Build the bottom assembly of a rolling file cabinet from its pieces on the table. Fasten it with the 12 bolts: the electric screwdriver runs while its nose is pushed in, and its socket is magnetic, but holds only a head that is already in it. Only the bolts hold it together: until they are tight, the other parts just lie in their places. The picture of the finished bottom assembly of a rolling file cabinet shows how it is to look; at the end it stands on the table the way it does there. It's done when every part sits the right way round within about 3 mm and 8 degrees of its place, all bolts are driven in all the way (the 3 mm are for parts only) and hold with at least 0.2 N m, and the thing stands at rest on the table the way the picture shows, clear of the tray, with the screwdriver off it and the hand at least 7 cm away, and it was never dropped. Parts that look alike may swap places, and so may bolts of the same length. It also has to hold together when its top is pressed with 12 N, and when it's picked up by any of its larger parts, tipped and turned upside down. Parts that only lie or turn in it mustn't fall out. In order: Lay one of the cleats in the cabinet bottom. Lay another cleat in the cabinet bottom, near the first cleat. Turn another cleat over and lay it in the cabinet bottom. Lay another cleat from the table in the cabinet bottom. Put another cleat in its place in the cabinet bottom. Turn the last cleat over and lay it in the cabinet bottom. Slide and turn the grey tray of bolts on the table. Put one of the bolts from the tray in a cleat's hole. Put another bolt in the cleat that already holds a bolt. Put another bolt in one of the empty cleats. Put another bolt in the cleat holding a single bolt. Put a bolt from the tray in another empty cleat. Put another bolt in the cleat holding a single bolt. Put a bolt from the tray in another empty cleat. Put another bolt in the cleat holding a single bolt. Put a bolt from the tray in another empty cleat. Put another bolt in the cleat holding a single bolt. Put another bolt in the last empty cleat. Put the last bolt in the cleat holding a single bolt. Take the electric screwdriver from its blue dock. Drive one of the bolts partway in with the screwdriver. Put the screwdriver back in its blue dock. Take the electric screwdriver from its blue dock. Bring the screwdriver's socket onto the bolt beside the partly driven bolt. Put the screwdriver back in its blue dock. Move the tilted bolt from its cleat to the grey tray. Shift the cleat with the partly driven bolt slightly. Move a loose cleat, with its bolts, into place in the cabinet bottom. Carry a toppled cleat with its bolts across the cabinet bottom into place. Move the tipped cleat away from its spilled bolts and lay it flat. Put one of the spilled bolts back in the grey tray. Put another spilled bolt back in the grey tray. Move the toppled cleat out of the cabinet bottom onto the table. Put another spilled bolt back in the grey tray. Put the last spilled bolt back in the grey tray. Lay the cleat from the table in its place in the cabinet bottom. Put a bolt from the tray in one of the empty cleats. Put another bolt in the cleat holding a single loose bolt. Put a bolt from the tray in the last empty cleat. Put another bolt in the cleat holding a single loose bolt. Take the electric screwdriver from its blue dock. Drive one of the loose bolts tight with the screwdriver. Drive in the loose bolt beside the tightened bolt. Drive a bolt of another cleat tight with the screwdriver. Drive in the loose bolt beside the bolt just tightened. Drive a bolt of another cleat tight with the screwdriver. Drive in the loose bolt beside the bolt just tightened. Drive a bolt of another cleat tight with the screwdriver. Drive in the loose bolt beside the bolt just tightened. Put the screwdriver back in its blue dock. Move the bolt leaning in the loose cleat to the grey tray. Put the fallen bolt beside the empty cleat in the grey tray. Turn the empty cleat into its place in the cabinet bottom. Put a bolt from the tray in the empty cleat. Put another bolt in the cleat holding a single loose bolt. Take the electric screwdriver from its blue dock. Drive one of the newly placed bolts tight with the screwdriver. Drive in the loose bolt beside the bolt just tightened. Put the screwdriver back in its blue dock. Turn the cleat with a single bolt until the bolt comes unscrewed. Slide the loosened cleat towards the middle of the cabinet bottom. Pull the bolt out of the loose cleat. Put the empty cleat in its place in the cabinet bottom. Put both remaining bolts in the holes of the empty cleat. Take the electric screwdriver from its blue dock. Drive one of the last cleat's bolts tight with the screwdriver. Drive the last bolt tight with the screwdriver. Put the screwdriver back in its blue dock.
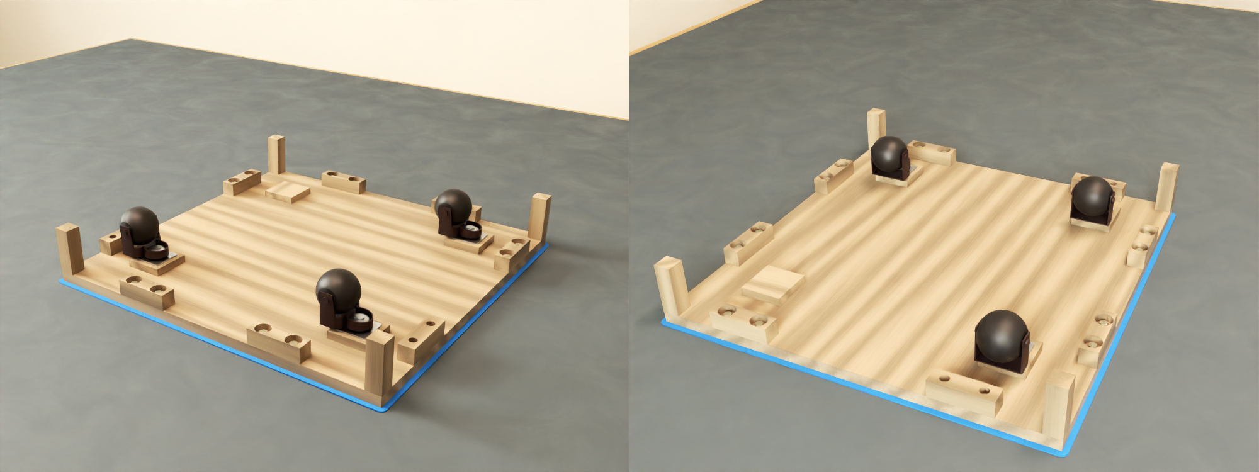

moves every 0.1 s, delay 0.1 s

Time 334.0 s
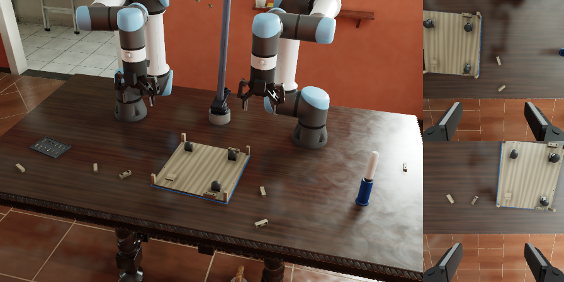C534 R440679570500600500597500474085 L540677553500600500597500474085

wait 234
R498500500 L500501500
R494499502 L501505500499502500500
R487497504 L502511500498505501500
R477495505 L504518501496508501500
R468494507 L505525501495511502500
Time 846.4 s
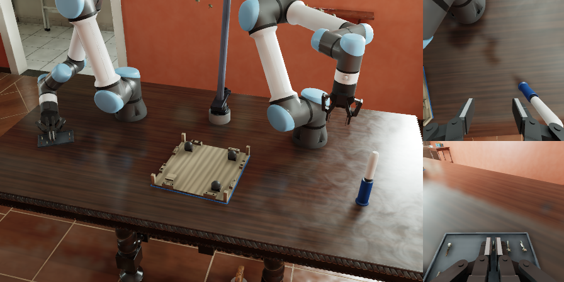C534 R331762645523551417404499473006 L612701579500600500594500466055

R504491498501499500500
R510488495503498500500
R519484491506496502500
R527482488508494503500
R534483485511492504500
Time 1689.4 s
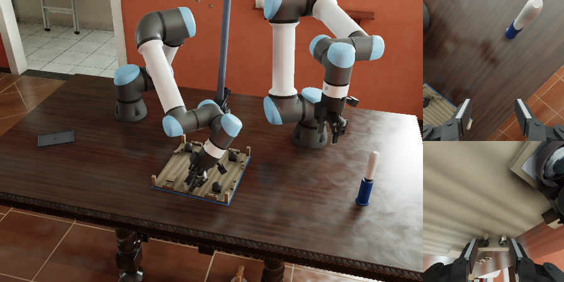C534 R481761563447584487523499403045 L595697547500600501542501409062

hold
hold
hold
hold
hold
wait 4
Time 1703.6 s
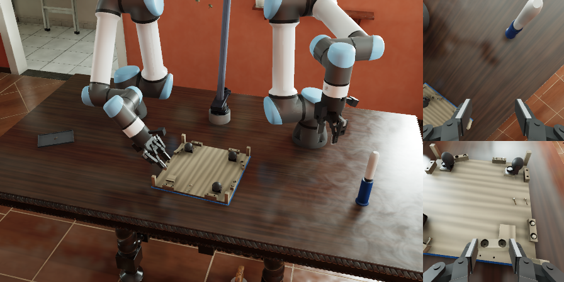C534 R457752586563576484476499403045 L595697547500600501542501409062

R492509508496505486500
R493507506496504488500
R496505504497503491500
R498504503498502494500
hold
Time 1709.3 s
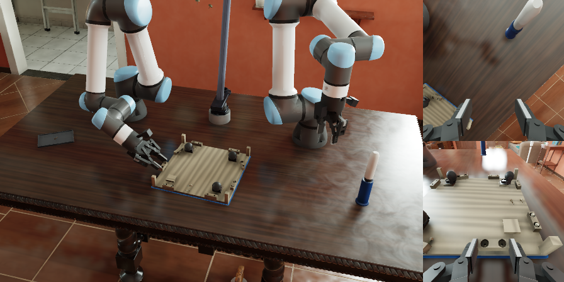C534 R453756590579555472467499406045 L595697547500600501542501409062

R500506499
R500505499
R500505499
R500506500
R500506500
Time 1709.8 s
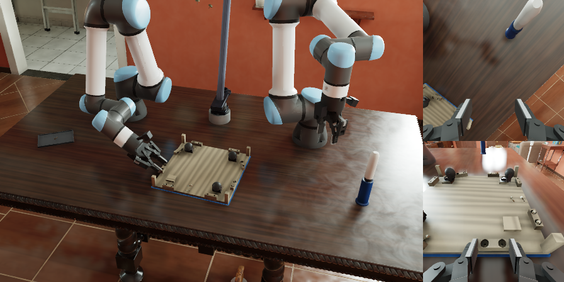C534 R453759590579555472467499406045 L595697547500600501542501409062

R500505500
R501503500
R500500500
hold
hold
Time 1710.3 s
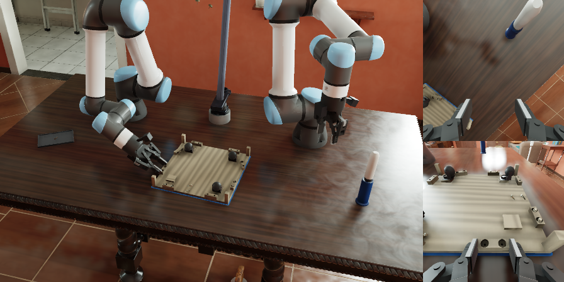C534 R453760590579555472467499406045 L595697547500600501542501409062

hold
hold
hold
hold
hold
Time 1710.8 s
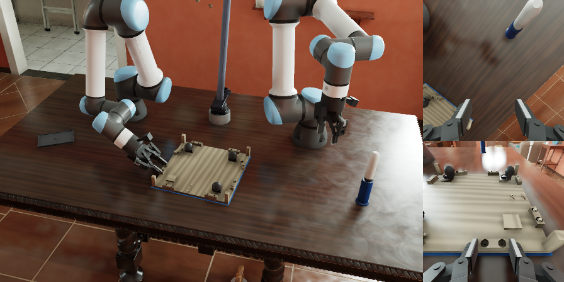C534 R453760590579555472467499406045 L595697547500600501542501409062

hold
hold
hold
hold
hold
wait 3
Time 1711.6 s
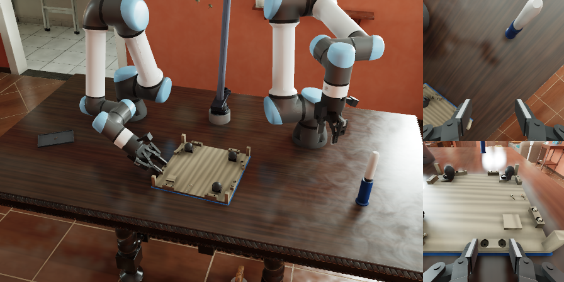C534 R453760590579555472467499406045 L595697547500600501542501409062

hold
hold
hold
hold
hold
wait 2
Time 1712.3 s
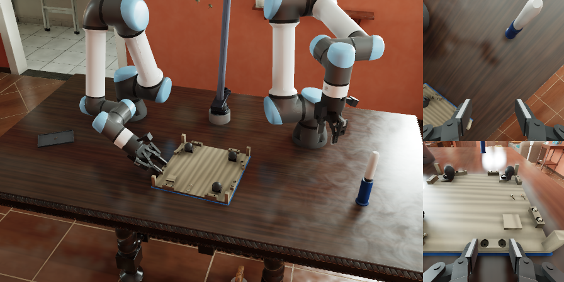C534 R453760590579555472467499406045 L595697547500600501542501409062

hold
hold
hold
hold
hold
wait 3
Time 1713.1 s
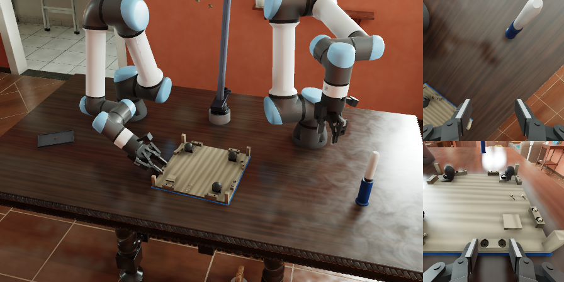C534 R453760590579555472467499406045 L595697547500600501542501409062

hold
hold
hold
hold
hold
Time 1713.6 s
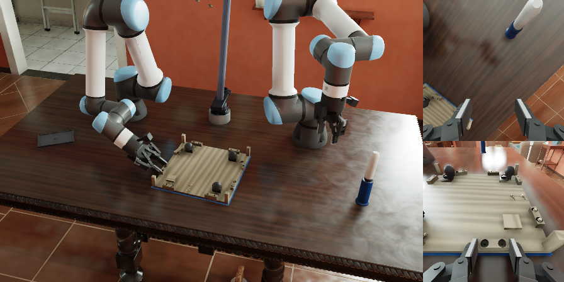C534 R453760590579555472467499406045 L595697547500600501542501409062

hold
hold
hold
hold
hold
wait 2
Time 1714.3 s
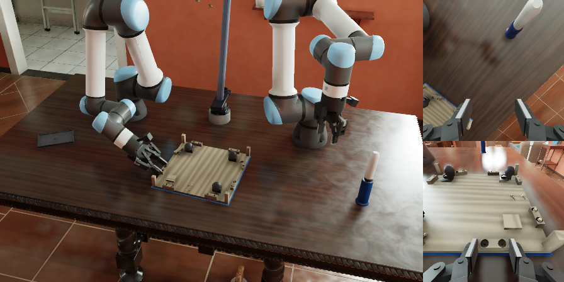C534 R453760590579555472467499406045 L595697547500600501542501409062

hold
hold
hold
hold
hold
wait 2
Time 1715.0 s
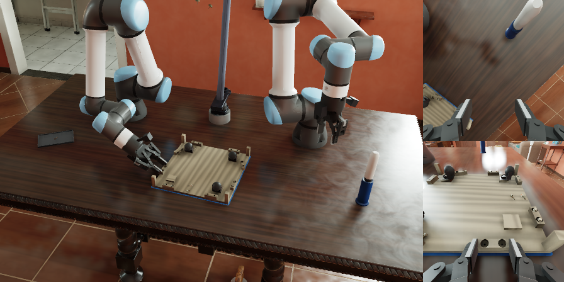C534 R453760590579555472467499406045 L595697547500600501542501409062

hold
R500500500500500500515
R500500500500500500510
hold
hold
hold
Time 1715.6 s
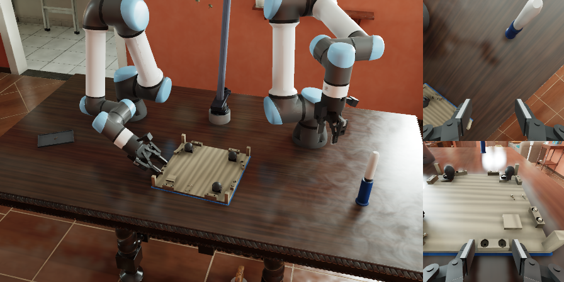C534 R453760590579555472467499406055 L595697547500600501542501409062

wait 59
R500499500
R500496500
R500491500501500501500
R500486500501499502500
R502482499502498504500
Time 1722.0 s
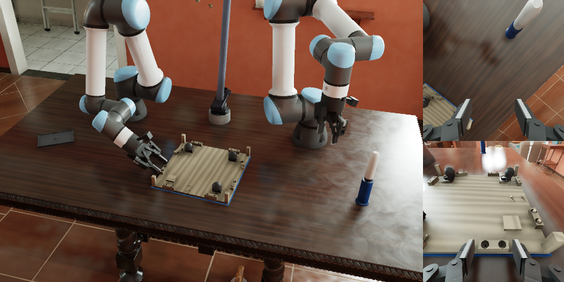C534 R453758590579555473467500406055 L595697547500600501542501409062

R504480497503497508500
R506481493503496511470
R509485489504495514500
R514490486504494516500
R518495482504494517500
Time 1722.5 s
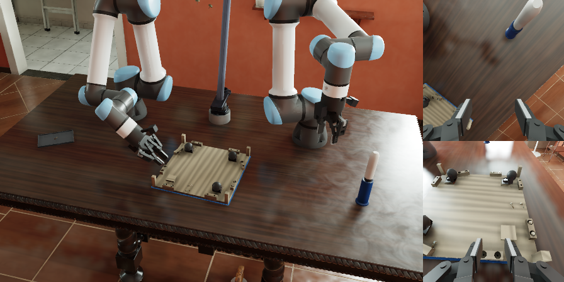C534 R456749586569570481474500403026 L595697547501600501542501409062

R521500480504494517500
R522502480503494517500
R522501481502495518500
R522500479502495518500
R521500478502494517500
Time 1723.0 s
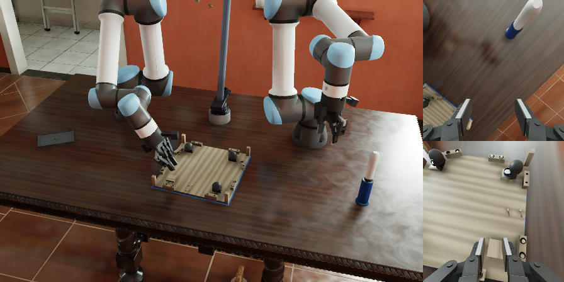C534 R468749576544590493485500401025 L595697547501600501542500409062

R521500478501494517500
R519501480501494517500
R518505482500494517500
R515508485500495516500
R512509489500496514500
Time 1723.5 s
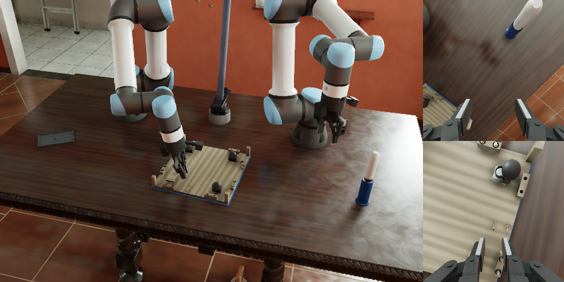C534 R478750564514599500497500400025 L595697547501600501542500409062

R507509493499497510500
R503508496499497506500
R500506498500498504500
hold
hold
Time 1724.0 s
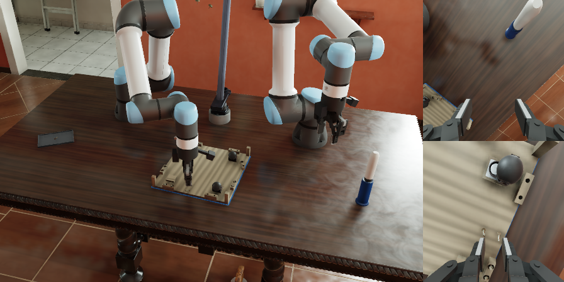C534 R481754562500600500501500400025 L595697547500600501542501409062

R500500501
hold
hold
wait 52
R500499499
R500498497
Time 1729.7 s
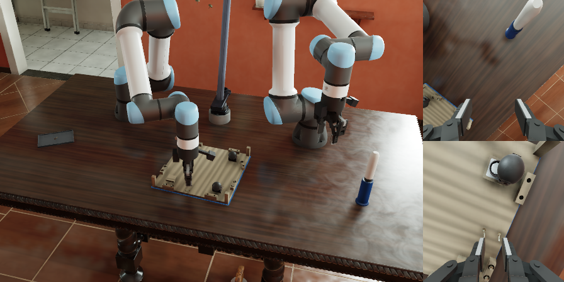C534 R481754562500600500501500400025 L595697547500600501542501409062

R500498496500500500486
R500498496
R500498496500499500500
R500498496
R500499497
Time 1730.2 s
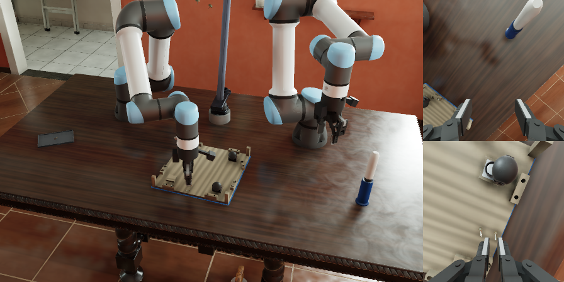C534 R481753560500600500502500400011 L595697547500600501542501409062

R500499498
hold
hold
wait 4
R501502500
R501505501
